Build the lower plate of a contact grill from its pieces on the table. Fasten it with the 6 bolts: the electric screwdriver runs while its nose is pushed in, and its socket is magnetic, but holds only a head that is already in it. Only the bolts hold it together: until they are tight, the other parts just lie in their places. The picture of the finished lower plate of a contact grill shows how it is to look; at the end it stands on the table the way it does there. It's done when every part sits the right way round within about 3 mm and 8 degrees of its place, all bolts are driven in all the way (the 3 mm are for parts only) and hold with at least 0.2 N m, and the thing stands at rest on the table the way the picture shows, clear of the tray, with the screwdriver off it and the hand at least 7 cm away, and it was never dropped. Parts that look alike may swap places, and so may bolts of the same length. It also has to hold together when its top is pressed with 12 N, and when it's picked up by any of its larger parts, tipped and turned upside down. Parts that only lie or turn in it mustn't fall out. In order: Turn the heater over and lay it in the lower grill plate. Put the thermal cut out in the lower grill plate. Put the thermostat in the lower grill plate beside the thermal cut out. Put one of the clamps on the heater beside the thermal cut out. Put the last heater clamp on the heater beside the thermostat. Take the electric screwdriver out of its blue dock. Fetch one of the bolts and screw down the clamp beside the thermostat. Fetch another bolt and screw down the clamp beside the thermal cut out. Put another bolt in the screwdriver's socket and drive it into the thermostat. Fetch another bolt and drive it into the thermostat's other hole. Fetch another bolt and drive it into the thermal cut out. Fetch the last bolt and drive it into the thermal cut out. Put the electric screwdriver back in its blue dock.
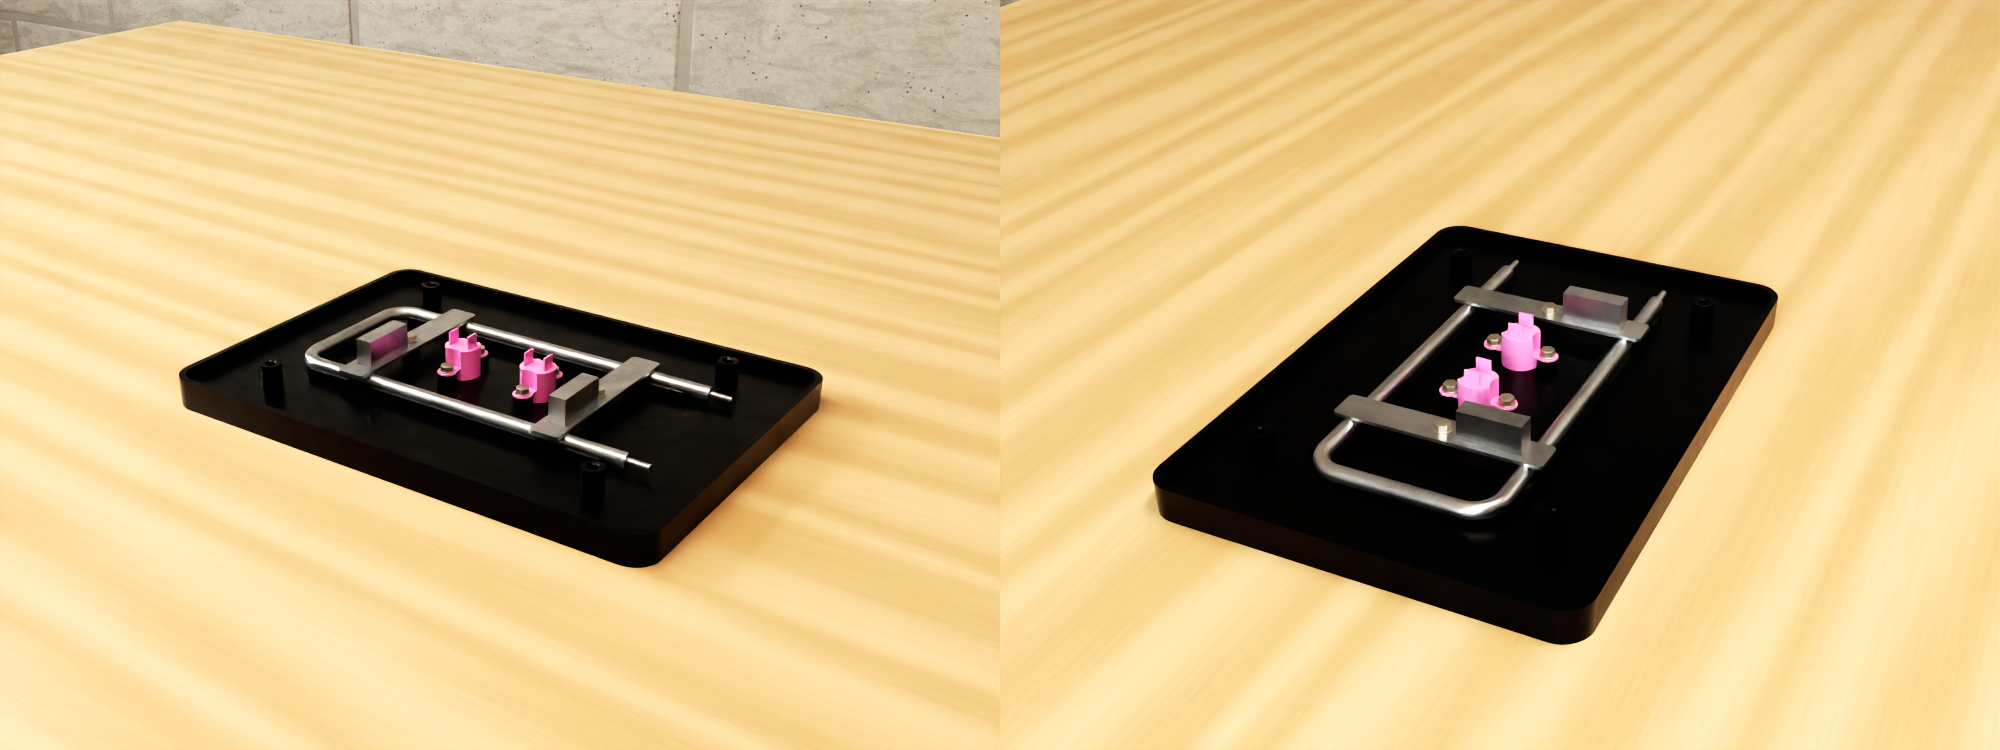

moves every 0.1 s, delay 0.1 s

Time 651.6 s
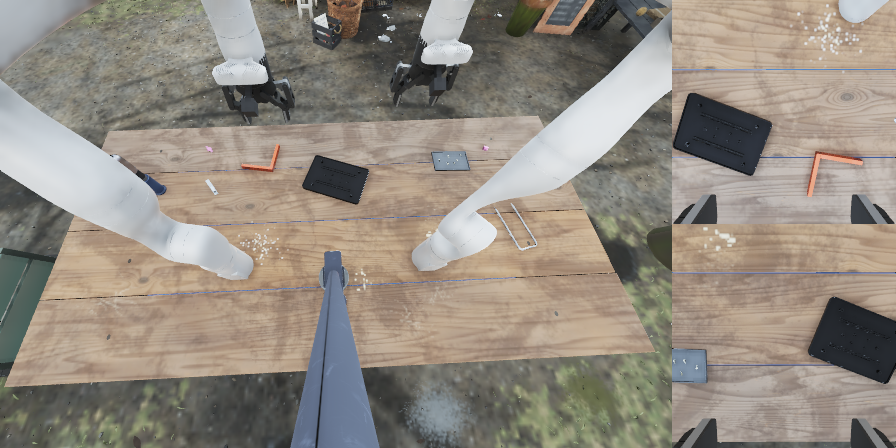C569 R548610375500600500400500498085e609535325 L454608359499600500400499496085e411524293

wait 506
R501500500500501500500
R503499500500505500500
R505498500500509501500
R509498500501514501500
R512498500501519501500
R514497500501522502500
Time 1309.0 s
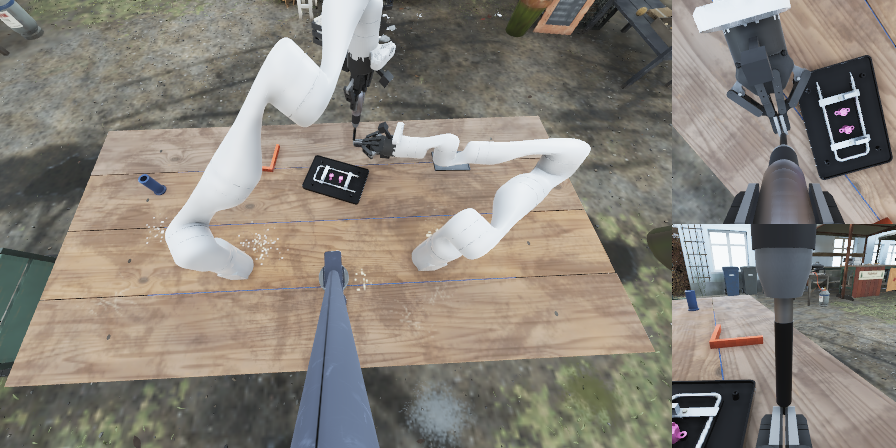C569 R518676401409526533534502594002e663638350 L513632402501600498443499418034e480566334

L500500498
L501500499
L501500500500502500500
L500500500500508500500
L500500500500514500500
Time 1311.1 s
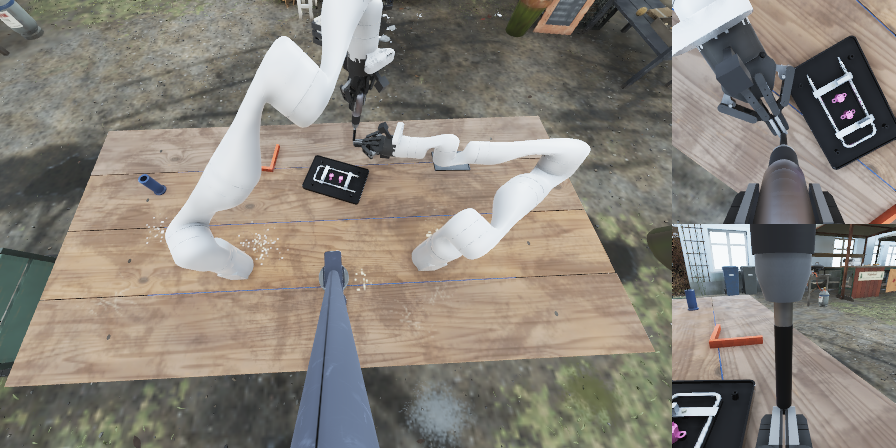C569 R518676401409526533535502594002e663638350 L513633402500600499425499433034e480565332

hold
hold
hold
L500500500
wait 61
R500500500500500500514
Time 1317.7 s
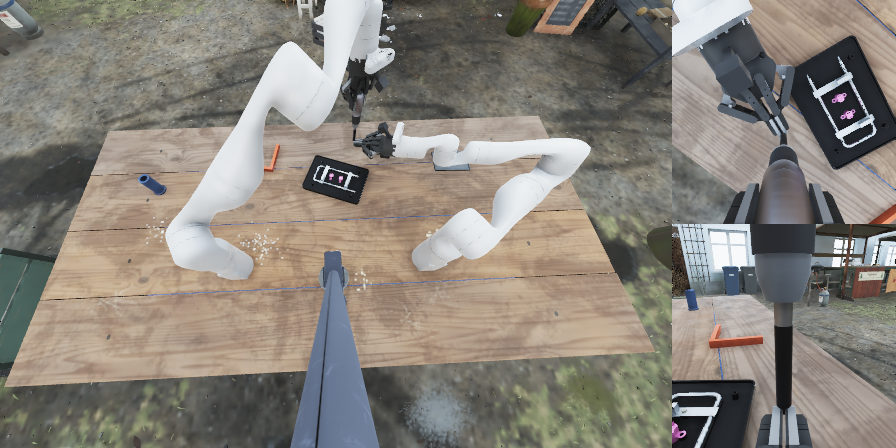C569 R518676401409526533535502594002e663638350 L513633402500600499425499433034e482566332

R500500500500500500503
R501500499 L500499500
R507499497 L499493499
R516498496 L498491495
R528498495502499497500 L492496486
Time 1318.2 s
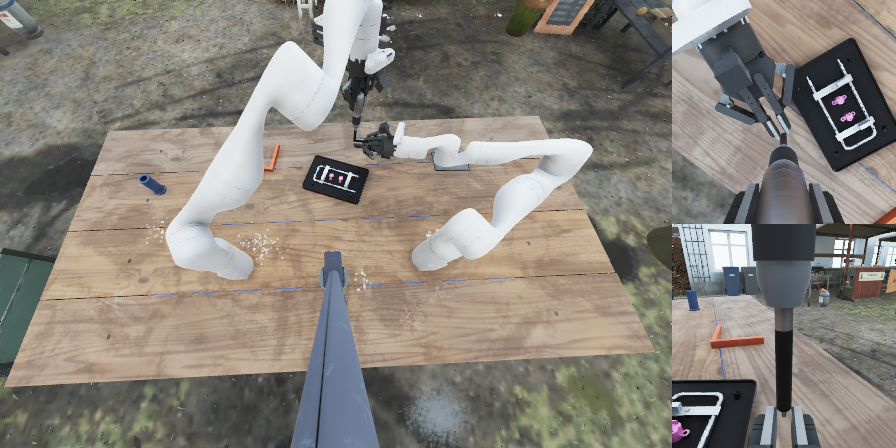C569 R520676400409525533534502594008e664638349 L513632401501600499425500434034e482566332

R535499495504498494500 L490506475
R537500497507496490500 L487514467
R536502498510494485500 L485515464
R536501498512493482500e498431486 L484517464
R537500498512492480500 L485518465
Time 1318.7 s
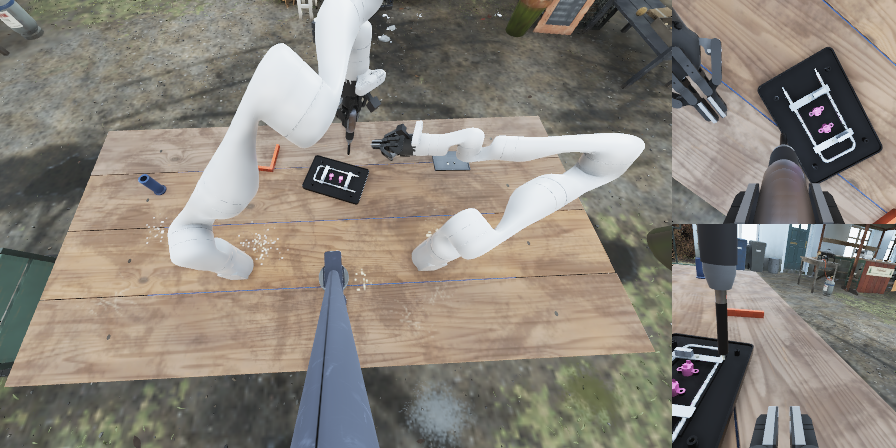C569 R538675398413537531527484595008e671620337 L507638387501600499425500433034e482557314

R538500499513490479500 L488517471
R537500500512489480500 L491516478
R535501500511488480500 L494513488
R535501501511487480500 L497511495
R535501501510486480500 L499506499
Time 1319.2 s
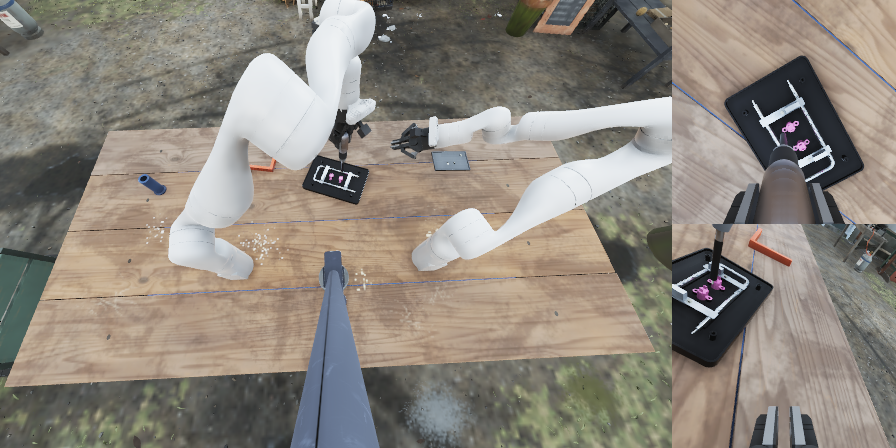C569 R556675397425560527500458591008e665587330 L501647375500600499425500433034e481552301

R534502501509486481500 L500503500
R534502501509485481500
R535503500508484481500
R536502500507483481500
R536501500507483482500
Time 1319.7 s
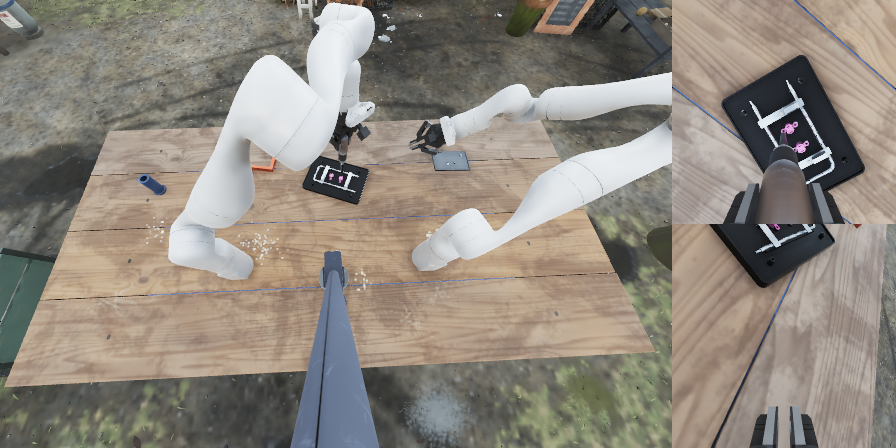C569 R574676397442579521461451578008e656569326 L501648375500600499425499433034e481552301

R536500500506482482500
R537500499504482482500
R537501500503481482500
R537503501503481483500
R535504501502480483500
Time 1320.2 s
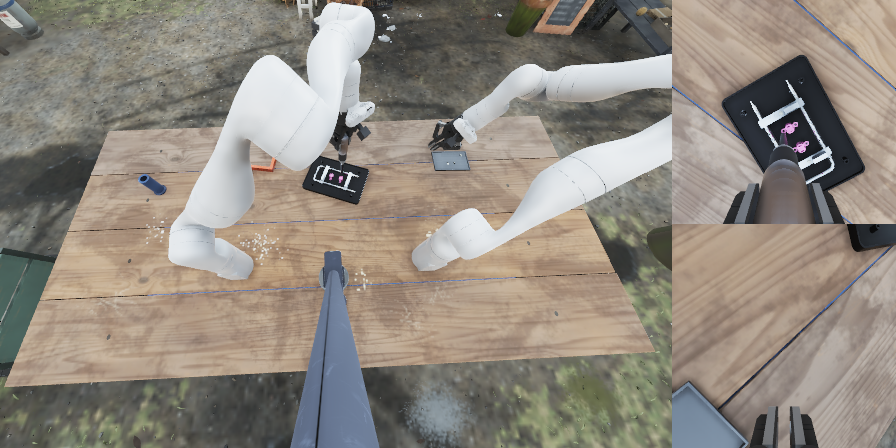C569 R593676397463592513425462554008e649561324 L501648375500600499425499433034e481552301

R534505501501480483500
R534506501500479484500
R536508500499479485500
R535511499498480485500
R534513500497481486500
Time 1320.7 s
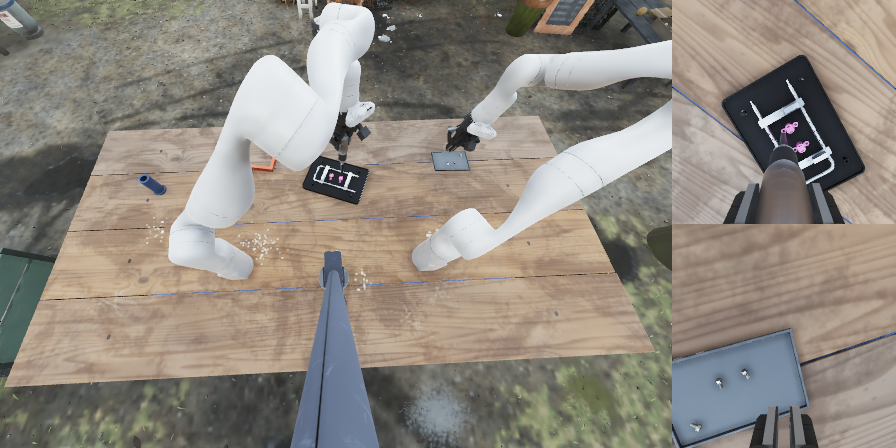C569 R611679397486599505403486521008e646559329 L501648375500600499425499433034e481552301

R529517500497485489500
R522522499498490493500
R511522498499495496500
R503517498500498498500
R499510499
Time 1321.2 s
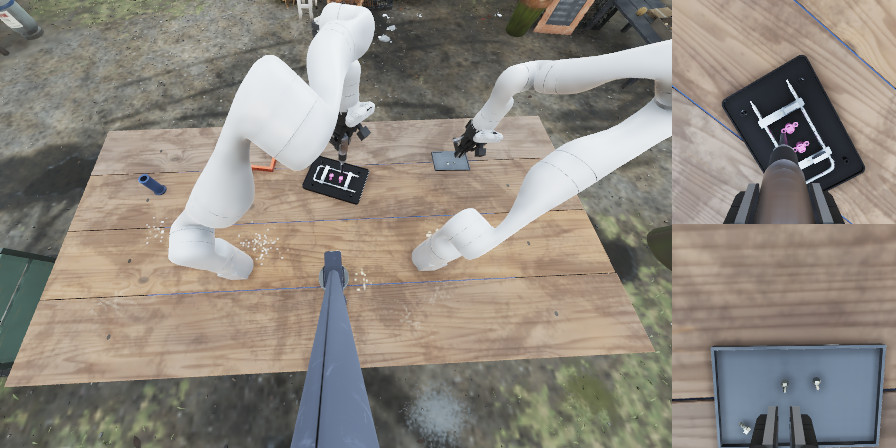C569 R623689396499600500400499502008e646563335 L501648375500600499425499433034e481552301

hold
hold
hold
hold
hold
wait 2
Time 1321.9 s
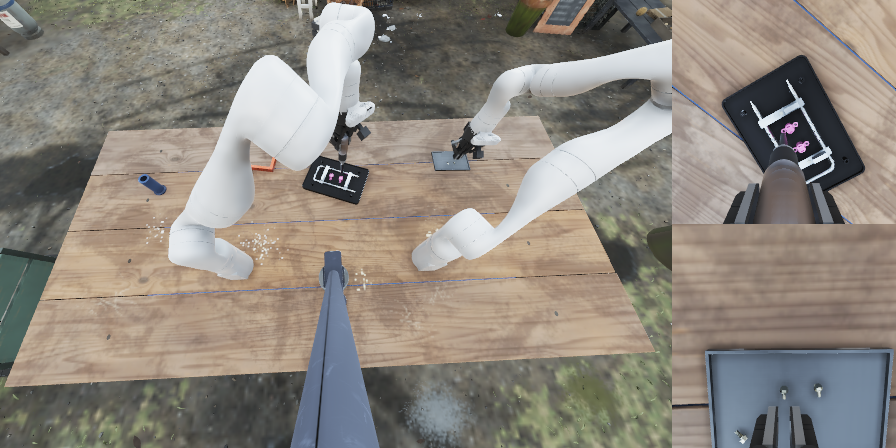C569 R622691396500600500400500502008e646564336 L501648375500600499425499433034e481552301

hold
hold
hold
hold
hold
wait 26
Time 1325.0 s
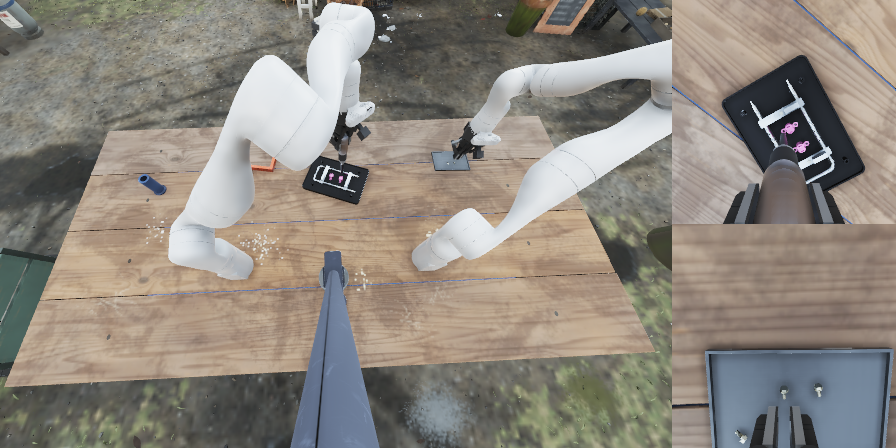C569 R622690396500600500400500502008e646564336 L501648375500600499425499433034e481552301

hold
hold
hold
hold
hold
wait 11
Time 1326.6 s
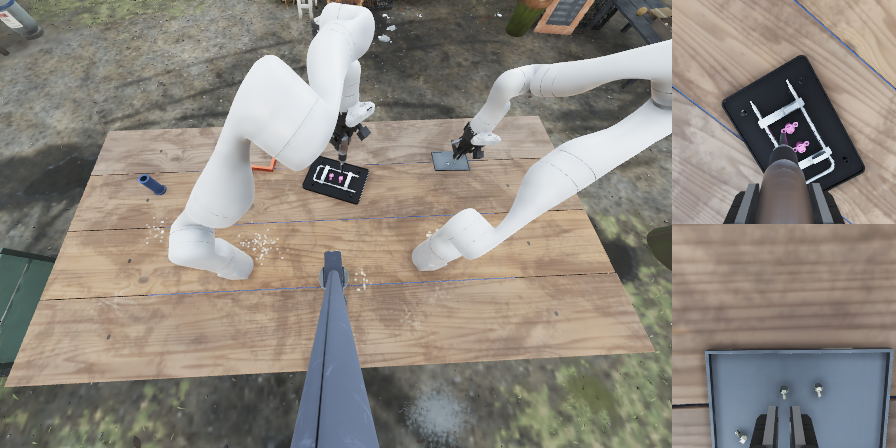C569 R622690396500600500400500502008e646564336 L501648375500600499425499433034e481552301

hold
hold
hold
hold
hold
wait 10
